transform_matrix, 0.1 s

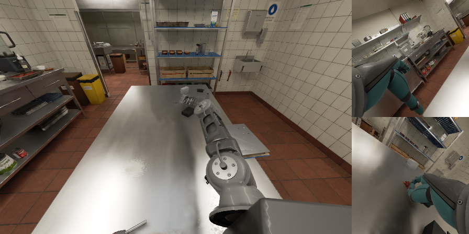R 166 -1051 754, -3 -31 -95, -10 -94 31, 0, tips 33 78 94, 29 110 121, 5 40 64, -10 37 59. L 569 240 924, 47 -17 -87, -80 32 -50, 96, tips 15 12 123, 22 -106 124, 4 -106 125, -12 -107 122. Base. Head -85 37. Camera 168 -87 1341, 7 -80 -60, -100 -9 0
right matrix: 0.994 -0.104 -0.033 0.166 -0.109 -0.944 -0.312 -1.051 0.001 0.314 -0.949 0.754; gripper: 0.000; thumb: 0.033 0.078 0.094; index: 0.029 0.110 0.121; middle: 0.005 0.040 0.064; ring: -0.010 0.037 0.059
left matrix: -0.363 -0.804 0.471 0.569 -0.932 0.319 -0.174 0.240 -0.011 -0.502 -0.865 0.924; gripper: 0.096; thumb: 0.015 0.012 0.123; index: 0.022 -0.106 0.124; middle: 0.004 -0.106 0.125; ring: -0.012 -0.107 0.122
base: 0.000 0.000 0.000
head: -1.483 0.639

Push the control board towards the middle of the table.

right matrix: 0.994 -0.104 -0.033 0.166 -0.109 -0.944 -0.312 -1.051 0.002 0.314 -0.949 0.753; index: 0.028 0.110 0.122; ring: -0.010 0.038 0.059
left index: 0.022 -0.105 0.124
head: -1.481 0.639
